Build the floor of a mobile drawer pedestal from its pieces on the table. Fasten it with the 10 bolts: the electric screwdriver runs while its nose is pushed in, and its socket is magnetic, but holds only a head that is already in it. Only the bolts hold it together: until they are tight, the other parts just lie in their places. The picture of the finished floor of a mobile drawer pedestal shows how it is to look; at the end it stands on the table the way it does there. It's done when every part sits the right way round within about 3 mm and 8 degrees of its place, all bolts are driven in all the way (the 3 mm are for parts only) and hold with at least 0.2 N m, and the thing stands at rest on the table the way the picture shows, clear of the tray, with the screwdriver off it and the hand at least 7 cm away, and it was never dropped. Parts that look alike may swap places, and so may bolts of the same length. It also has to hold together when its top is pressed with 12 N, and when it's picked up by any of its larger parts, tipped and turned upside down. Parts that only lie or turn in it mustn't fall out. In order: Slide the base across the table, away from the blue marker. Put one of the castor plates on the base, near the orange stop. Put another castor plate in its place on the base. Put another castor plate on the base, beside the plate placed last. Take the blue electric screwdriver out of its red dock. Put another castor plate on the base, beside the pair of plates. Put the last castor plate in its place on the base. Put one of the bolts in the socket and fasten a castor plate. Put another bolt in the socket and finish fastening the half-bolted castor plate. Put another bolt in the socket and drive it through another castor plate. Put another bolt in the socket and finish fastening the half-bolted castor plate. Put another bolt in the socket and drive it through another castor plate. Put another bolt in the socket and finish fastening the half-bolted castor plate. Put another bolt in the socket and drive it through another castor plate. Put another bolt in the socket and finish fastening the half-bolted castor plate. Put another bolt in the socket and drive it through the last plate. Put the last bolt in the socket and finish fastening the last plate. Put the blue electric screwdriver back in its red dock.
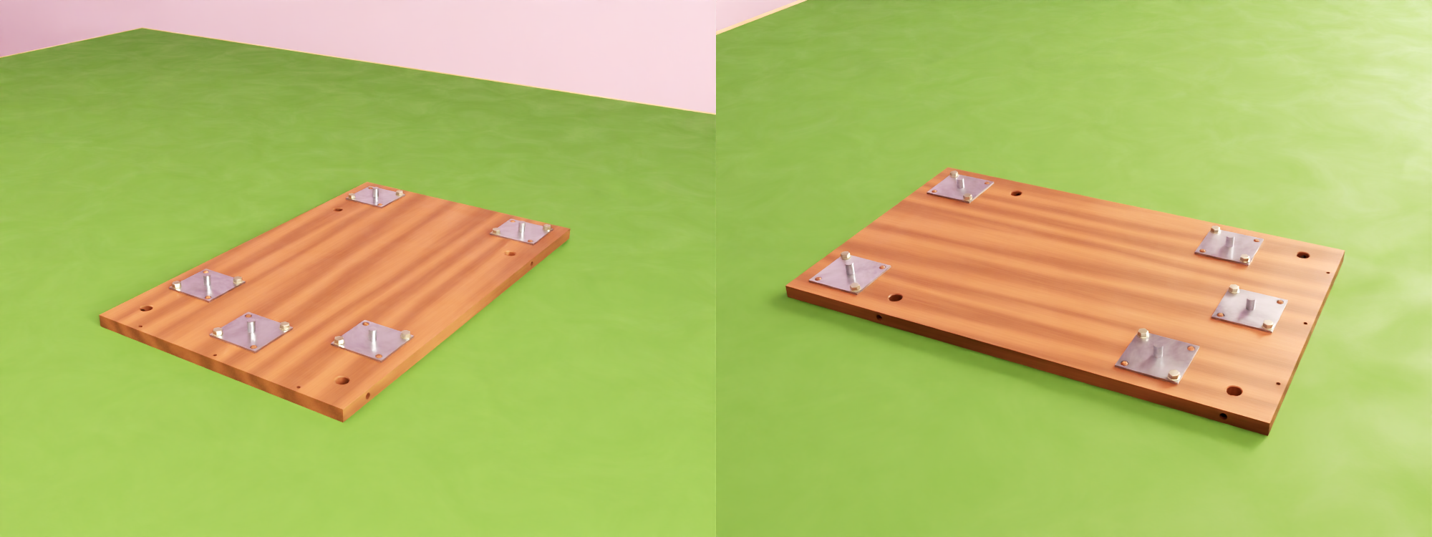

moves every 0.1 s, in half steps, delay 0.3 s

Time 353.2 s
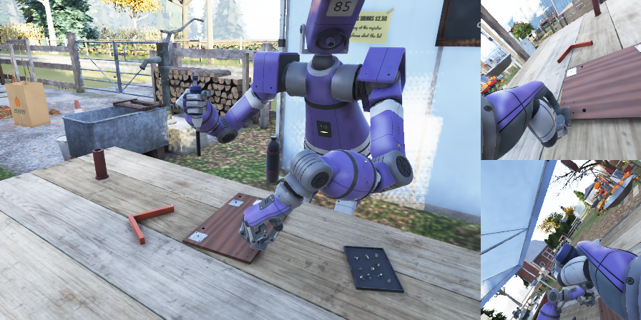C521 R482544488582491443443492418000t535565602i520537568m506537568r491533562e484594590 L511617417500600500600500499000t518460606i519445607m506455563r490457556e596585451

Rt499502499 L494512502t500494497
Rt499501499
hold
Rt500501499r499511492 Lt501494497
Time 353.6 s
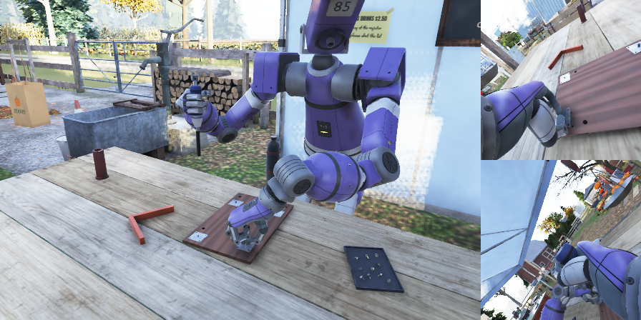C521 R482544488582491443443492418000t535565602i520537568m506537568r491533562e484594590 L504620419501600500599499487000t518460606i519445608m506455563r490457556e589582452

hold
hold
hold
Rr498510492
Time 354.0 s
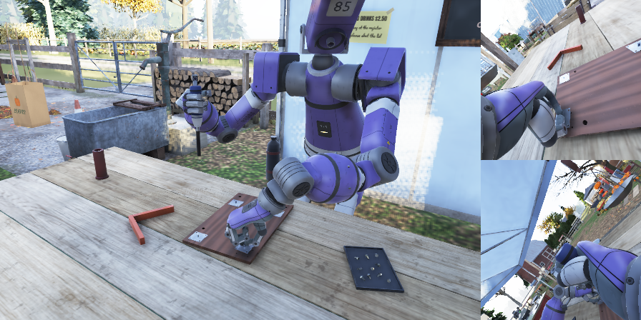C521 R482544488582491443443492418000t535564602i520537568m506537568r491533563e484594590 L504621419500600500599500487000t518460606i519445608m506455563r490457556e589583452

hold
hold
Ri501507490
Rt499502499
hold
Rt498502499
Rt498503499
Rr499510491
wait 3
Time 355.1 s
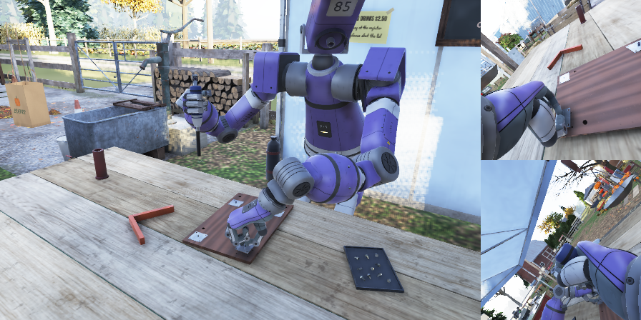C521 R482544488582491443443492418000t535564602i520537568m506537568r490533563e484594590 L504621419500600500599500487000t518460606i519445608m506455563r490457556e589583452

Rt499504498
hold
Rt498504497
Rt499502498
Rt500501499m500507491
hold
hold
Rt499502499r499511492
hold
hold
Rt499503498
hold
Ri501507489
Rt498503498
Rm500507490
Rt498504498
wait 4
Rt499504497
Lt502494497
hold
hold
Rt499504497
Rr499510491
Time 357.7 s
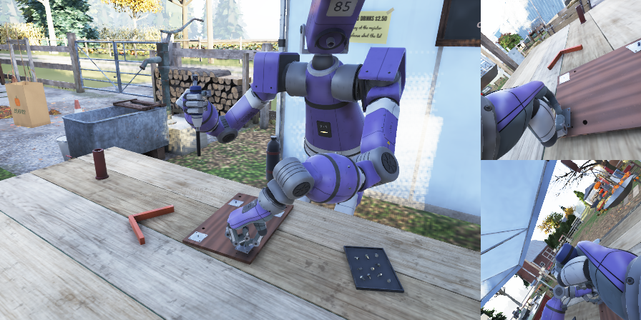C521 R482544488582491443443492418000t534565602i520537568m505537568r491533563e484594590 L504621419500600500599500487000t518460606i519445608m506455563r490457556e589583452

hold
Rt499505498
hold
L500502500498498500500
L500504502496496502500
